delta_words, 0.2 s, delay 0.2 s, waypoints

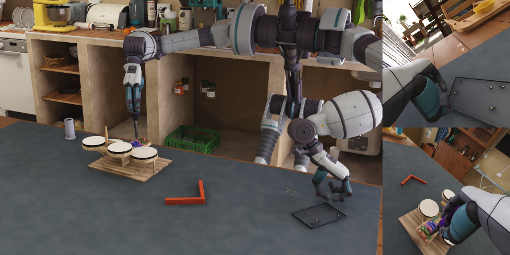R -218 571 1673, 0 100 -7, -11 -7 -99, 25, tips 23 36 153, 34 79 154, 10 82 154. L 464 761 1282, 1 100 -4, -93 2 36, 0, tips 24 -45 133, 27 -72 136, 9 -54 93. Base. Camera 1547, 0 37 93, 100 0 0

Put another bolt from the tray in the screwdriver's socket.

R right 1 up 1 tipaway 0 close 14t501527491i498491497m498483493 L up 1 tipaway 0i500500500m500500500 B501500500
